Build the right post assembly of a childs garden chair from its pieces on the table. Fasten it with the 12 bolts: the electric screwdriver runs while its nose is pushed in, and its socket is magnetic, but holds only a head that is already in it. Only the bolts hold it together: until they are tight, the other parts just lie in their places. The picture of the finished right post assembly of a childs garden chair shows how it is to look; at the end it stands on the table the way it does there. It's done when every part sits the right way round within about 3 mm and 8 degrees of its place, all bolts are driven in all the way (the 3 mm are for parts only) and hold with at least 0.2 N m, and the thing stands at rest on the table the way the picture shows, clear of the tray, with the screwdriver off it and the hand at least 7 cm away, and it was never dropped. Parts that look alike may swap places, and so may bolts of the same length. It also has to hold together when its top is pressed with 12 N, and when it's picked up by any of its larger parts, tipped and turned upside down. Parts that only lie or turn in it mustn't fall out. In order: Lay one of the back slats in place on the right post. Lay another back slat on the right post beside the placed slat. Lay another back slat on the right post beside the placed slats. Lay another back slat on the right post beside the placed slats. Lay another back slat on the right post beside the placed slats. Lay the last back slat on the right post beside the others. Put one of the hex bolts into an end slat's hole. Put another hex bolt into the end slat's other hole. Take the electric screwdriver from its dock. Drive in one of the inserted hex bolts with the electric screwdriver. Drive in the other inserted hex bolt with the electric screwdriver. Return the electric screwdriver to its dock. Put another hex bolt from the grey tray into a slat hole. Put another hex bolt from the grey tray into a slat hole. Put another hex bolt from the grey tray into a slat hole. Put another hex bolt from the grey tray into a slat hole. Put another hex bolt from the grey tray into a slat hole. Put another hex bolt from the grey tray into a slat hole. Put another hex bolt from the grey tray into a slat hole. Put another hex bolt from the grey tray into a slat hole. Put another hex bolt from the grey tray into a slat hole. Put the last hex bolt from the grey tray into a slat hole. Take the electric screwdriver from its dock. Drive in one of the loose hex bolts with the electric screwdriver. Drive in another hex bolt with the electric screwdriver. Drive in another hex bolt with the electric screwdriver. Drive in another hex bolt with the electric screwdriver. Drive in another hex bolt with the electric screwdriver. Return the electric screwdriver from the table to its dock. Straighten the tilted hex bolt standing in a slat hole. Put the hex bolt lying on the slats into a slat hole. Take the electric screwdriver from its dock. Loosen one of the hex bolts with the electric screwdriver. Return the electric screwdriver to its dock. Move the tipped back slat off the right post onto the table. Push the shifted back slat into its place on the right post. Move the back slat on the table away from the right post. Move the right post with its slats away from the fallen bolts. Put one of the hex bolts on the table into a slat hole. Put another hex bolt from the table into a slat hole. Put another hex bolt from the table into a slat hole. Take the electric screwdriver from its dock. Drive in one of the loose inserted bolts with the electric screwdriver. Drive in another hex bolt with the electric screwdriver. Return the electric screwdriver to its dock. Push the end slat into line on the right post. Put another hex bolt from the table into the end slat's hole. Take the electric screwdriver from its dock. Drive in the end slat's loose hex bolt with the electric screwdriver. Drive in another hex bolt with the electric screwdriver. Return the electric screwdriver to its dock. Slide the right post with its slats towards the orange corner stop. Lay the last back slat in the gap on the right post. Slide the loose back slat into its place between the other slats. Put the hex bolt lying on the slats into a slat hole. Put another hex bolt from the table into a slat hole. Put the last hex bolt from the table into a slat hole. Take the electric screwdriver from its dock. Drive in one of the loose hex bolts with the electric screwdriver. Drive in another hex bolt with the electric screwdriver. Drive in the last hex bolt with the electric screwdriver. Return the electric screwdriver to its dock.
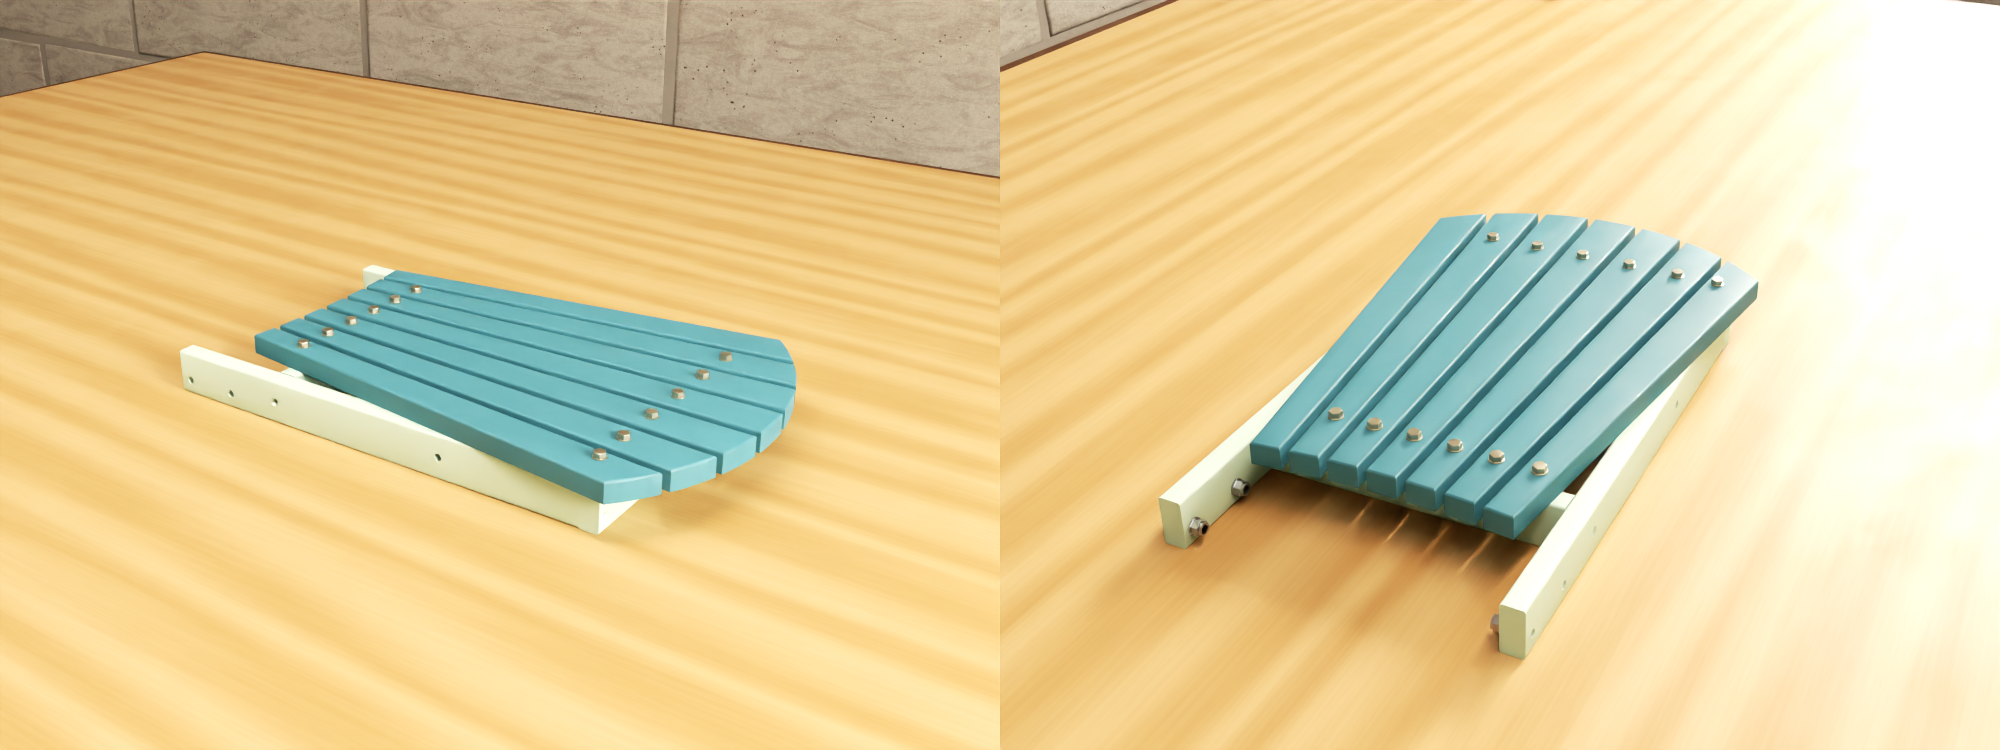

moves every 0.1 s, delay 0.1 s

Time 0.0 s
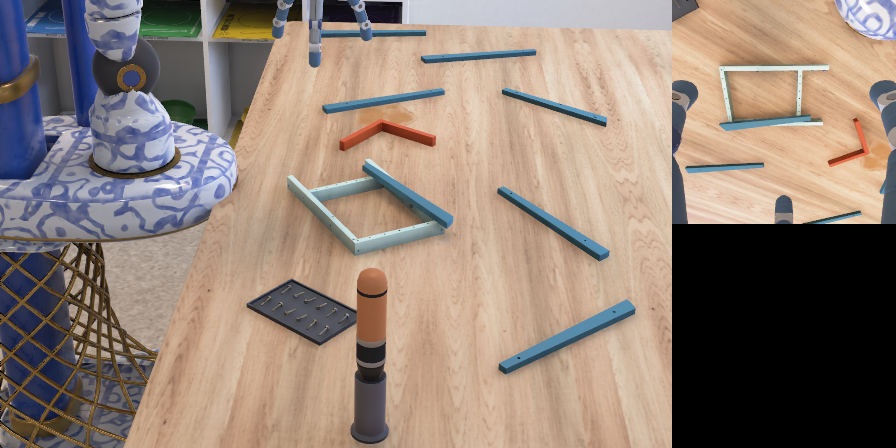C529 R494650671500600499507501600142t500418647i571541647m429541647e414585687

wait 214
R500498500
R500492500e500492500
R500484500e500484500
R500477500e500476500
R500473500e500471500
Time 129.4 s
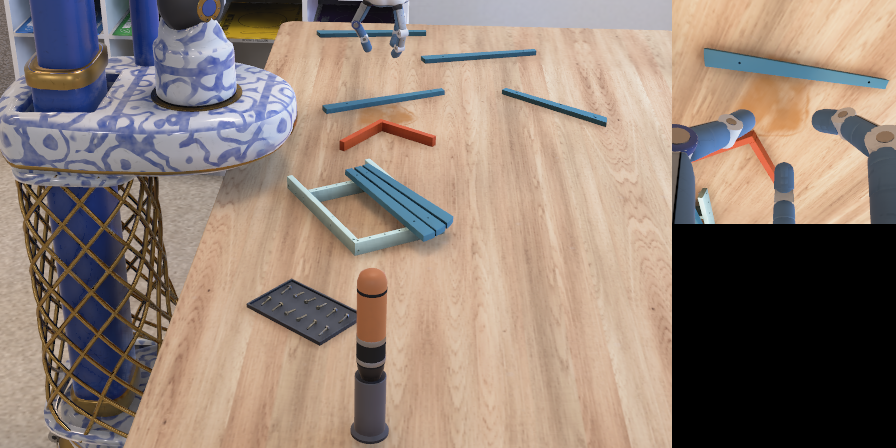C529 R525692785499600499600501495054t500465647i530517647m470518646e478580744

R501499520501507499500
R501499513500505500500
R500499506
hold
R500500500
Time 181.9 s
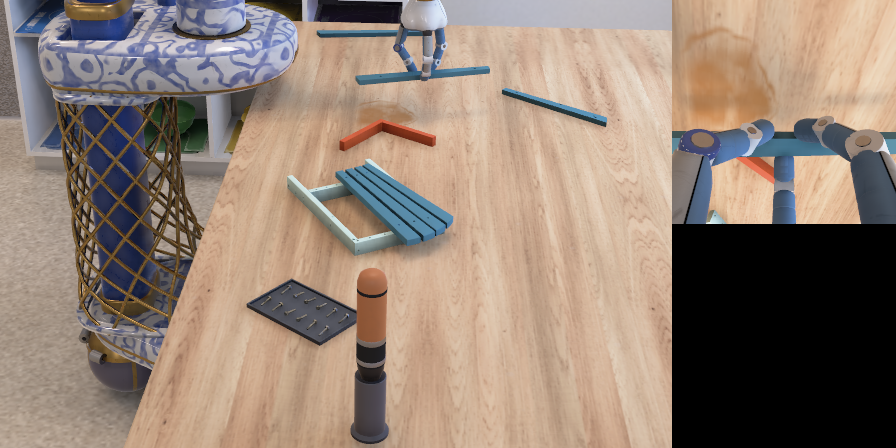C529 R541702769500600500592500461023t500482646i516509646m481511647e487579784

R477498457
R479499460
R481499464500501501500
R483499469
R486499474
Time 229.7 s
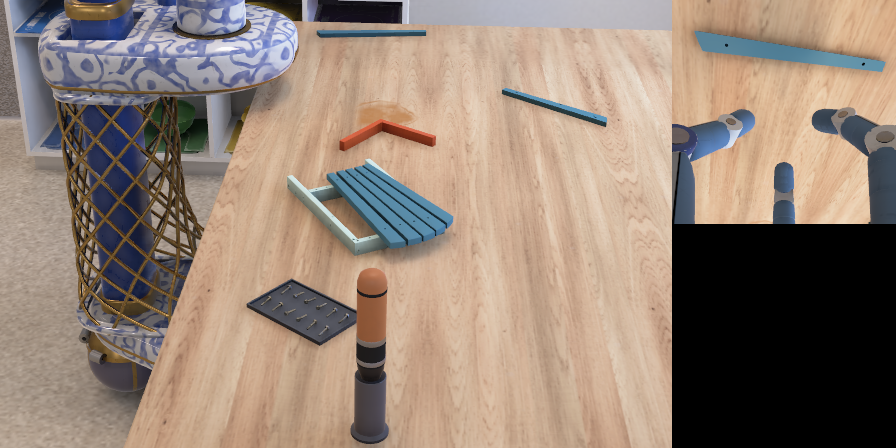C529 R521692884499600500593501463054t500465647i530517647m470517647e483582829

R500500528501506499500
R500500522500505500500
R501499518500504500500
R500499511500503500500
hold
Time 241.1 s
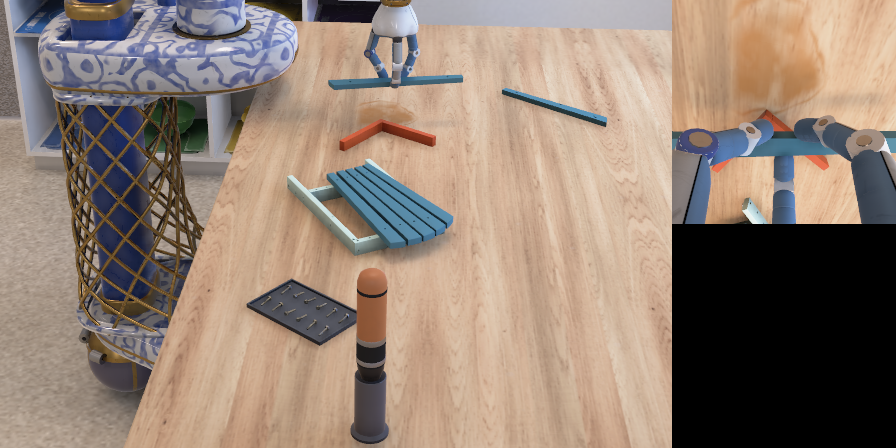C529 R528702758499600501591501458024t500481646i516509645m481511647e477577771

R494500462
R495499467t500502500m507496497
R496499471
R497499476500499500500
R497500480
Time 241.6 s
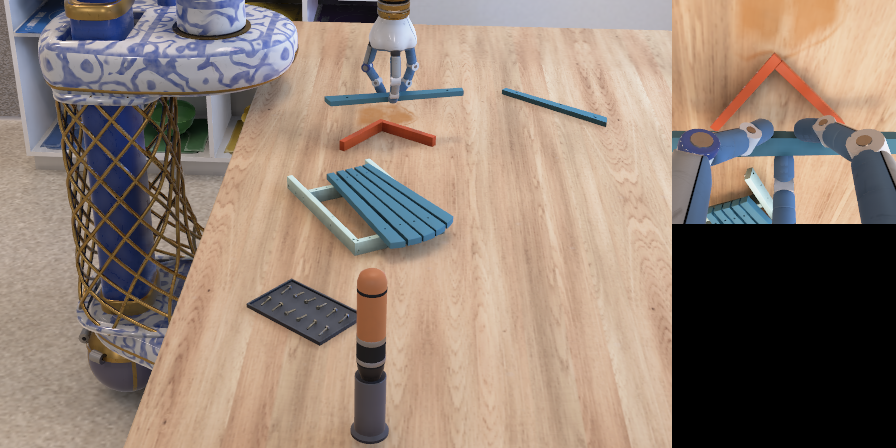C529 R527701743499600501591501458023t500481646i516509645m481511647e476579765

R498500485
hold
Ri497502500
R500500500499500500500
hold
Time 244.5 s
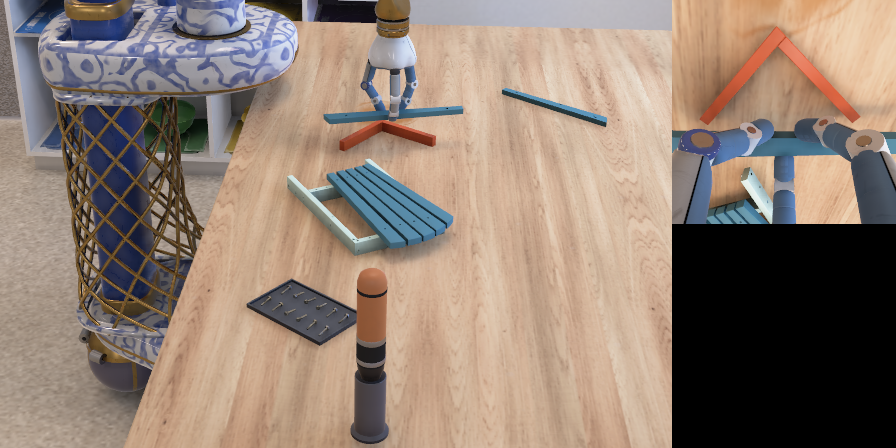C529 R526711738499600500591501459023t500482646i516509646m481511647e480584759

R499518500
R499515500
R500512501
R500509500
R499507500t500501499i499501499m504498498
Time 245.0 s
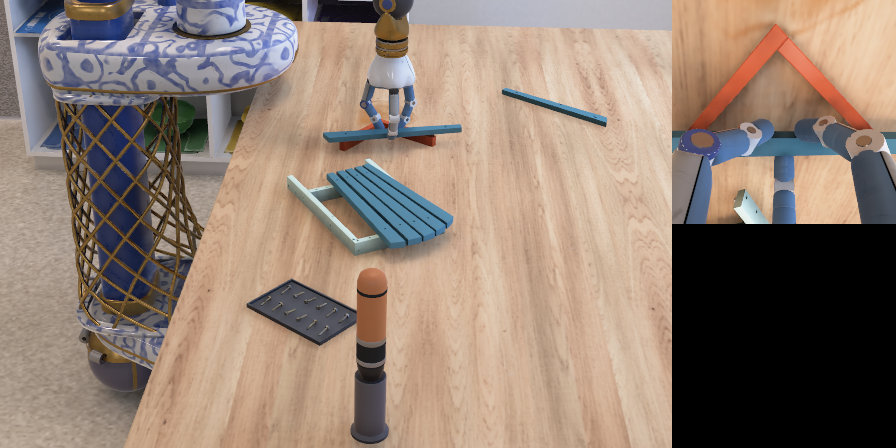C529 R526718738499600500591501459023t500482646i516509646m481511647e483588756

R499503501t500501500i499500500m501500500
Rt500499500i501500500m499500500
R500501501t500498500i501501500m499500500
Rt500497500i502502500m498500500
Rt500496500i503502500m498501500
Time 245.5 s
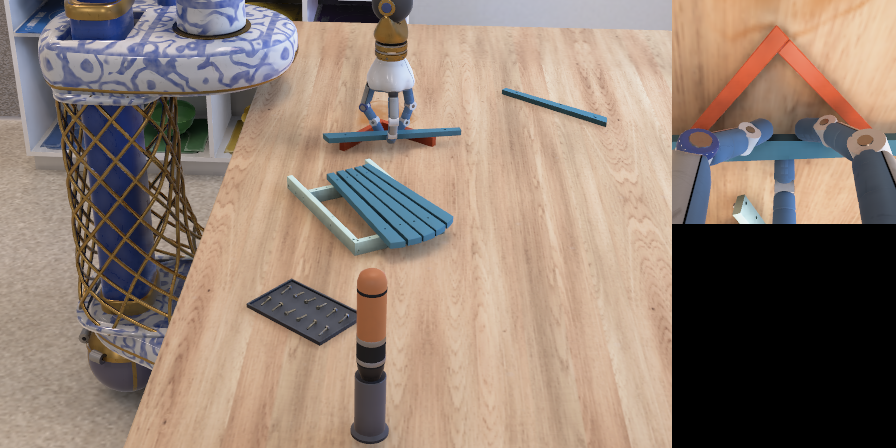C529 R526719738499600500591500459027t500480646i518510646m479512647e484589756

Rt500494501i505503501m496502500
Rt500495500m498501499
hold
hold
hold
R500498500503500500500t500495500i505503500m497502500
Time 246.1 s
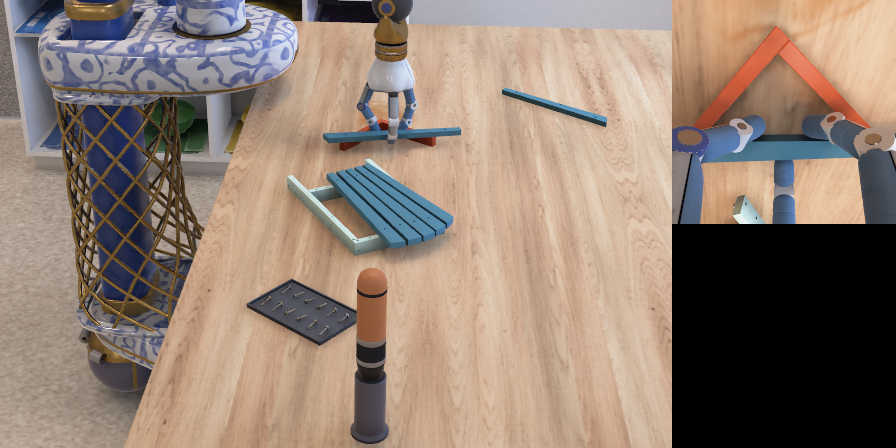C529 R526719738499600500591500459036t500474646i522513646m477514647e484589756

R500495499509500501500
R500494498515500501500m497502500
R500495497518500501500t500497500i503502500m497502500
R500497496520500501500
R501500495520500501500
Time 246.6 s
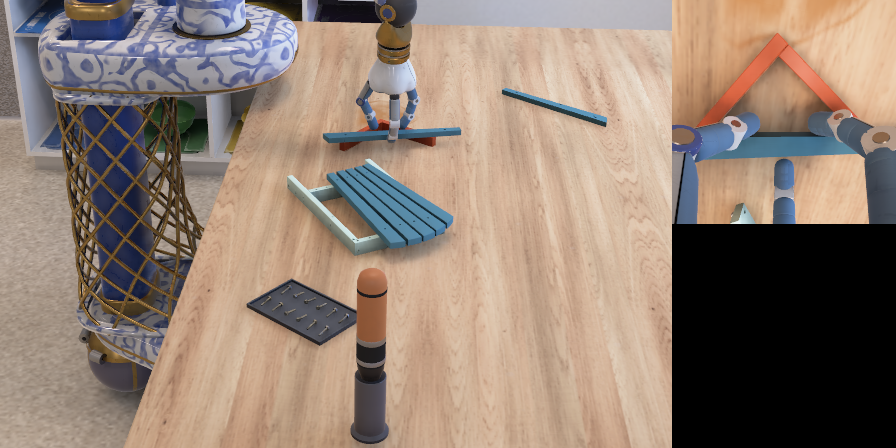C529 R526717738497598521591512460047t500468646i527516646m473516647e477595744

R501503495520500501500
R500505496519500501500
R499505498516500500500
R499505501513500500500
R500504504510500500500
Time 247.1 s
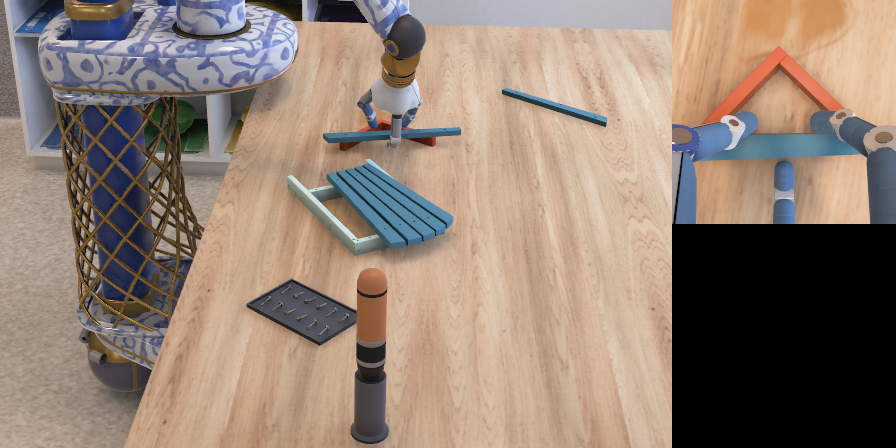C529 R526718737494587549590526466050t500467646i528517646m472517647e476608733

R500502506
R500501507
R499499507
R500498505
R500495502
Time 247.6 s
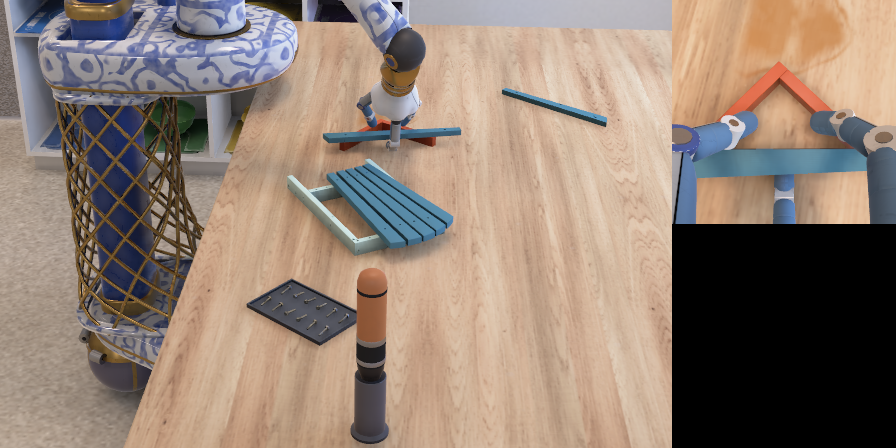C529 R526719740493583556590529468050t500467646i528517646m472517647e475611731

R500493501500500501500
R500492502
R500493502
R500493502
R500494503
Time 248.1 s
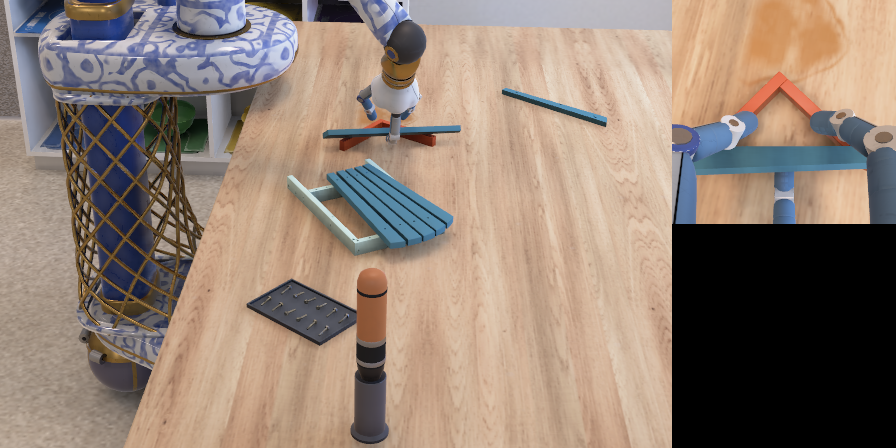C529 R526716741493583556590529468050t500467646i528517646m471517647e475609732

R500494504
R499496504
R499498505
R500501504
R500504502
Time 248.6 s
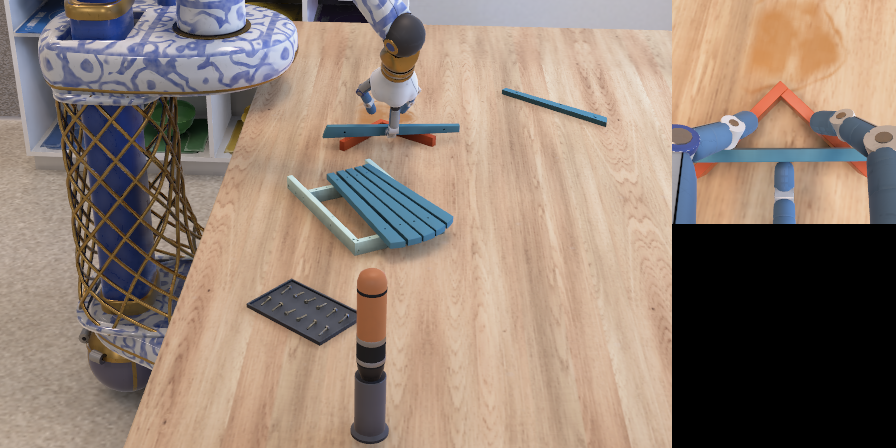C529 R525714743493583556590529468050t500467646i528517646m471517647e475606733

R500507499
R500509498
R500510499
R500509501
R499507503
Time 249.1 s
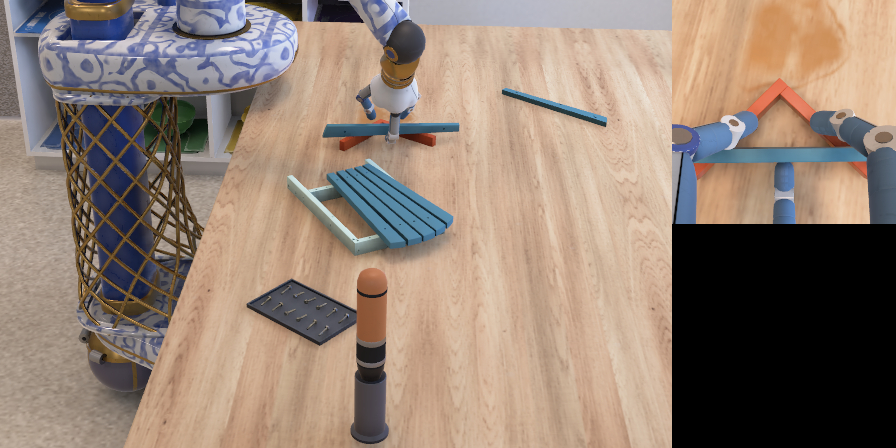C529 R525718743492583556590530468050t500467646i528517646m471517647e476610732

R499503505
R500500506
R500499506
R500498505
R500496503
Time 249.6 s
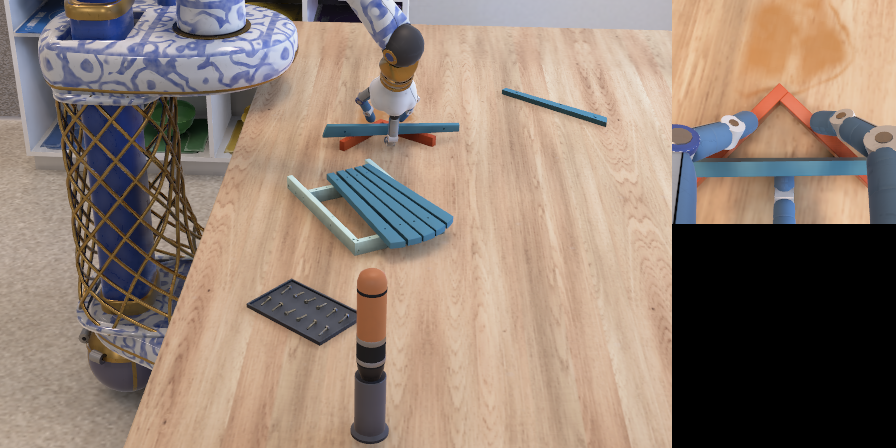C529 R525719745493583556590530468050t500467646i528517646m471517647e476609733

R500495502
R500494501
R500494501
R500494501499500500500
R500494500497500499500
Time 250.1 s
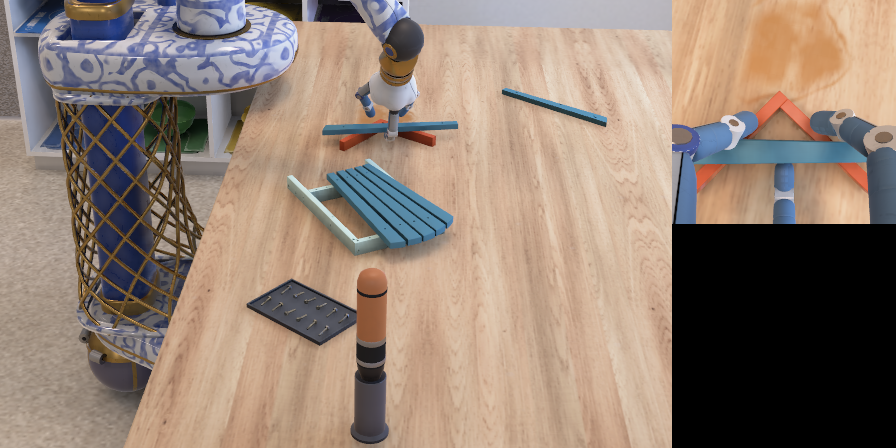C529 R525716746493583556590530468050t500467646i528517646m471517647e476607734

R500491500493500499500
R500488501488500499500
R500485503484500499500
R500485503485500499500
R500491502491500500500
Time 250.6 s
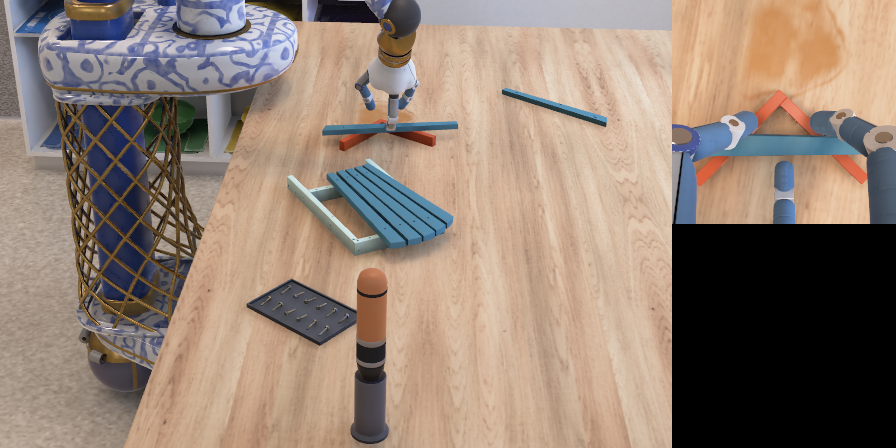C529 R525712747495591542591522464050t500467646i528517646m471517647e475596741

R500497501497500500500
hold
hold
hold
hold
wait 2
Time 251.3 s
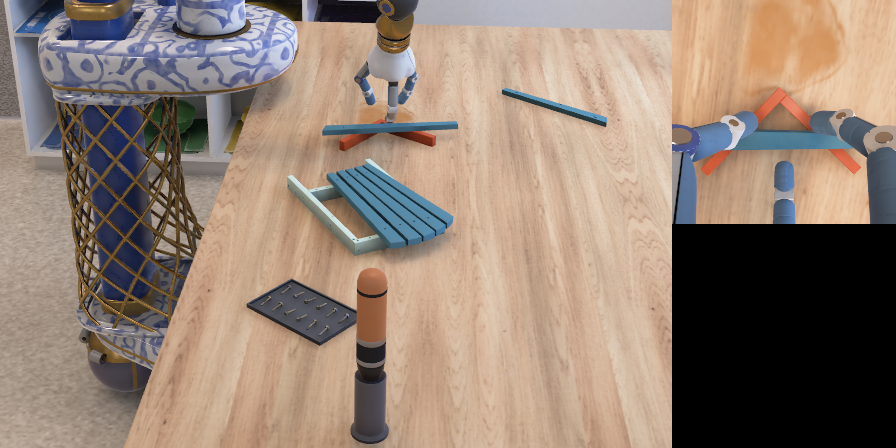C529 R525710747496594535591518462050t500467646i528517646m471517647e474592745

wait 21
R500499500t500498500i502501500m498501500
R500493499497500500500
R501485499493500500500
R501478499490500500500
R502474499488499499500
R501472499488499499500
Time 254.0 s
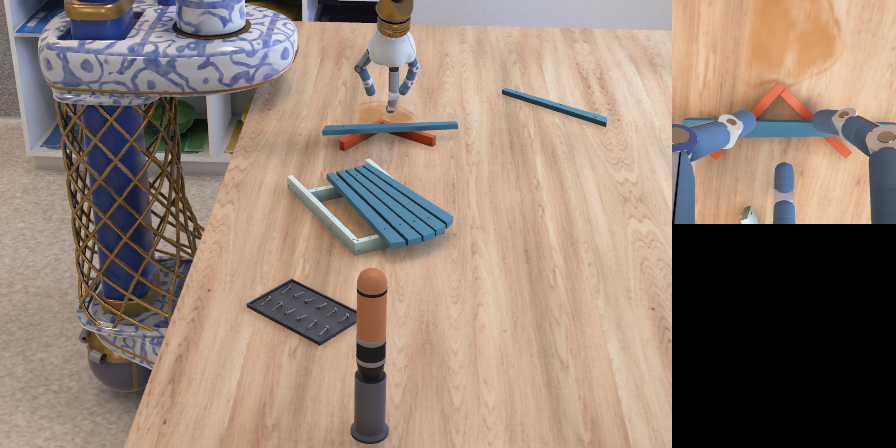C529 R525702746497597522591512461054t500465646i530518647m470518647e473583754

R501473499488499499500e491479526
R501476498489500500500
R501479499491500500500
R501482500492499500500
R501485500493499500500
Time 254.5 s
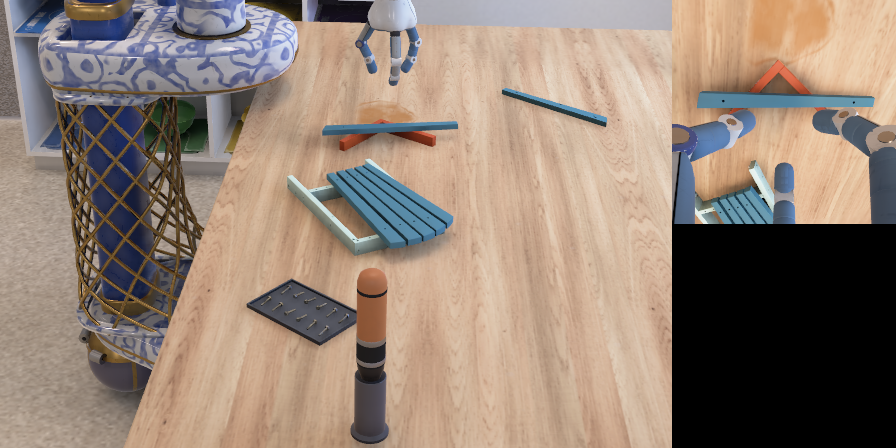C529 R526690745499600504592502460054t500465646i530518647m470518647e468574765

R501490499
hold
R500500500500500500500
hold
hold
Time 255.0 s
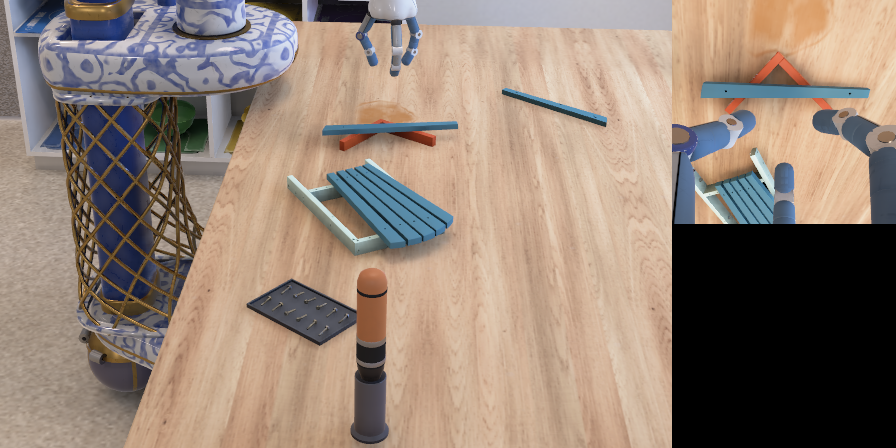C529 R526687745499600501592501461054t500465646i530518647m470518647e467573768

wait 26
R500500500t500502500i498499500m502499500
R500508500500501500500t500504500i496497500m504497500
R499518501t500504500m504497500
R498528502499502500500t500501500i498499500m502499500
R497533502t500508498i489494496m511494496
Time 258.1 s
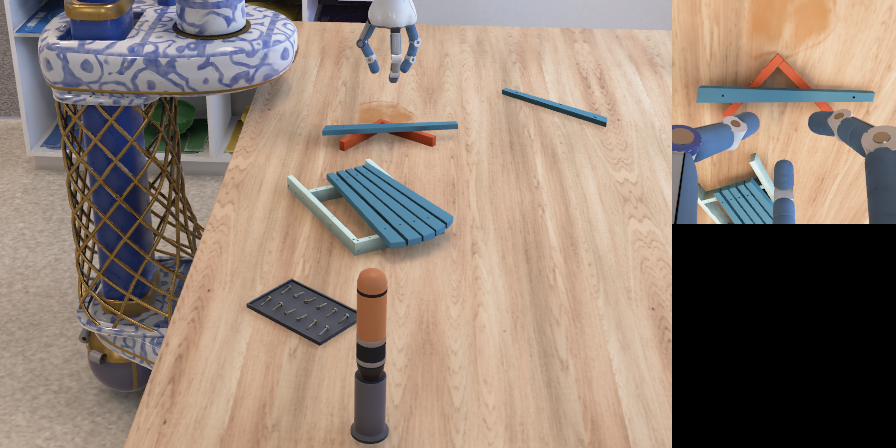C529 R526694745499600500591501459046t500469646i527515647m473515647e470575766

R498535503499502500500t500516494i480489491m520489491
R498535502499502500500t500518493i478487489m522487489
R499531502t500494503i508504504m493504504
R499528501
R499524501t500488505
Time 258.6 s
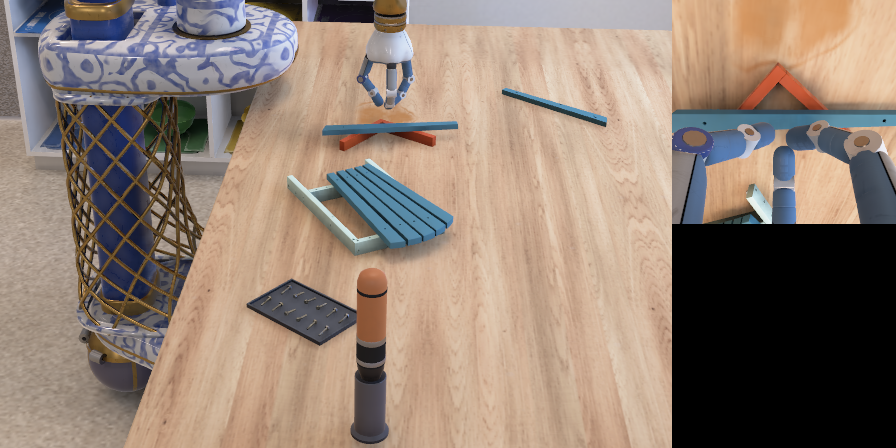C529 R525711746499600499590501457029t500475646i519510645m482511645e480583762

R499520501m493504502
R500515500
R500511500
R500506500
hold
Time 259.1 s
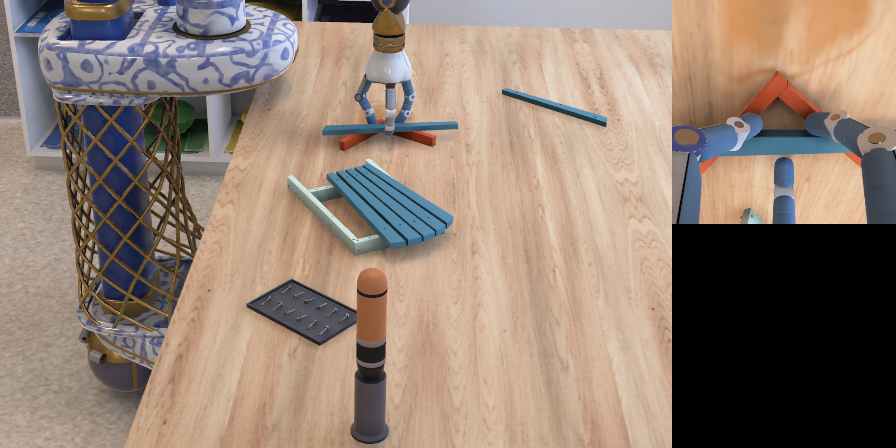C529 R525718746499600499590500457041t500471647i525514646m475515647e484587760

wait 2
Ri501501500
hold
Rt500504500i497499500m504498500
Rt500510500i492495501m509495500
Rt500503499i497498499m504498498
Rt500504498i495497498m506497497
Rt500504499i495497498m505497498
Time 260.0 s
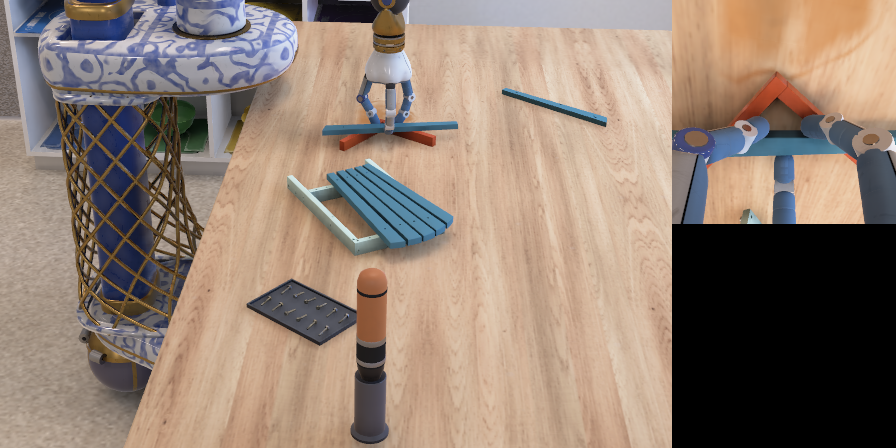C529 R525719746499600499590500457030t500477646i521512646m480512646e484587760

hold
Rt500503500
Ri497500500m504497499
Rm505497498
hold
Rm504497498
Ri498501499
hold
hold
hold
Ri497502500
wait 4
R500499500
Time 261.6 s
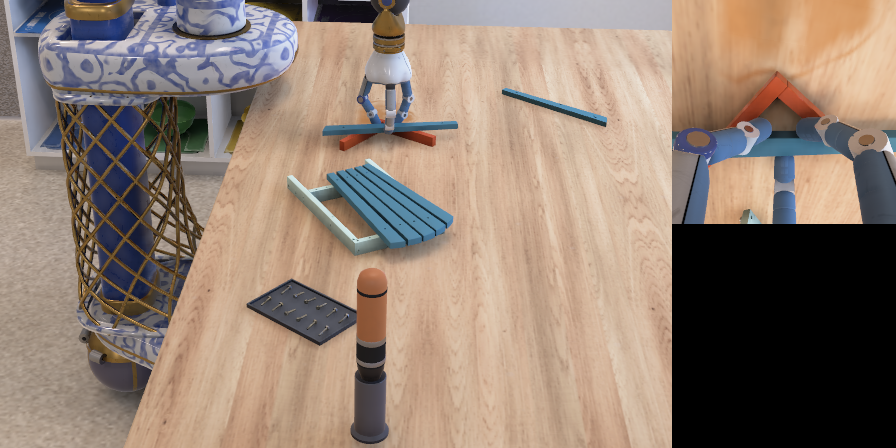C529 R525719746499600499590500457026t500480646i518510646m482511646e484587760

R500497500
R500496500i498499499m504497499
R499492498
R498487496
R496480490
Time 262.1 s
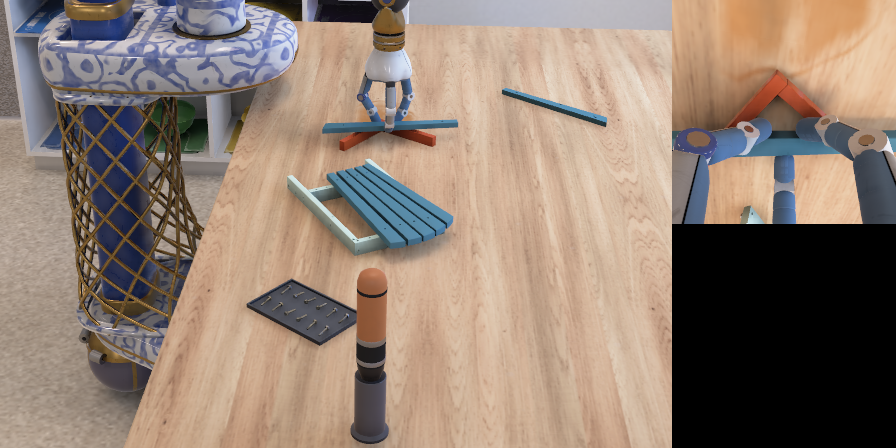C529 R525717746499600499590500457026t500480646i518510646m481511646e483586760

R494473483
R491474472500492500500
R489478462500481500500
R486486454500472500500e474504474
R485493451500467501500
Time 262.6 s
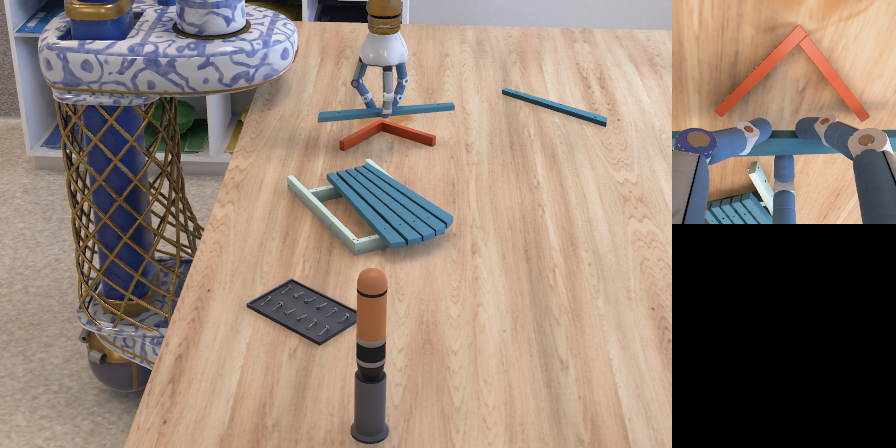C529 R521704732500600499596500473025t500480646i518509645m481511647e470582754

R484498450500465501500
R484500450500464500500
R484500449500464500500
R484500449500464500500i498501500
R484500449500464500500
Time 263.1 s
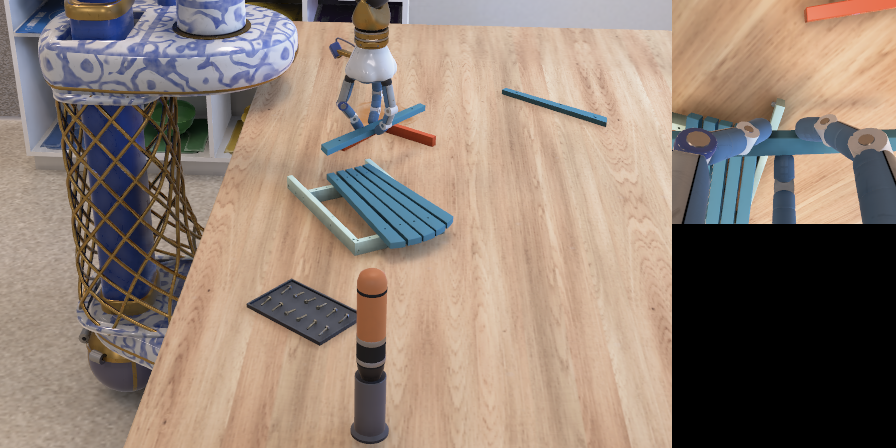C529 R515703706500600500593501536025t500480646i518509645m481511647e460591738

R484500450499464500500
R484500451499464500500
R484500451499465500500
R484500454500467500500
R486500458500469500500
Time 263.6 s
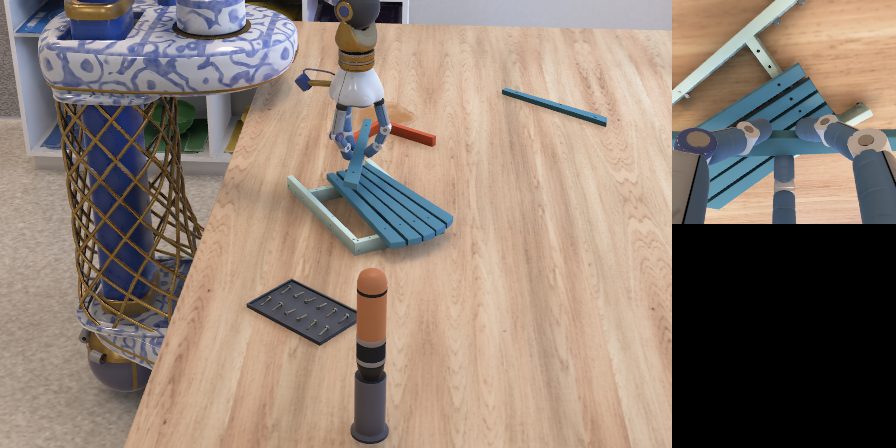C529 R507703679500600500553500585025t500480646i518510646m481511647e453605726

R488501462499472500500
R489501466499476500500
R490502471499482500500
R492504475499489500500
R494506480499494500500
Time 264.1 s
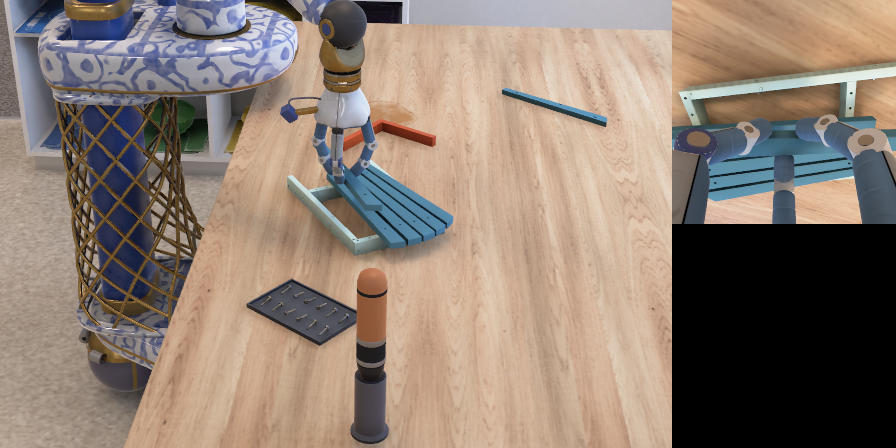C529 R502704661500600500514500599025t500480646i518510646m481511647e453618720

R496508486m505497498
R498507493
Ri497501499
hold
hold
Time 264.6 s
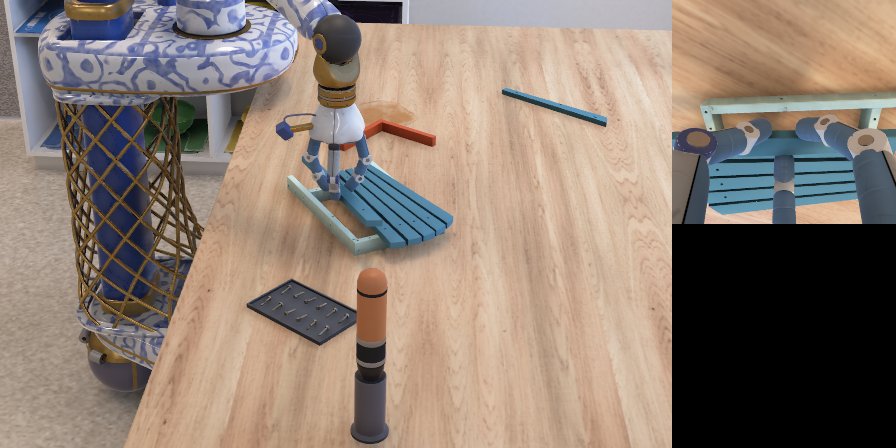C529 R501707656500600500510500599025t500480646i518510646m481511647e454622718

hold
Ri498499499m504497498
hold
hold
hold
Ri498501499
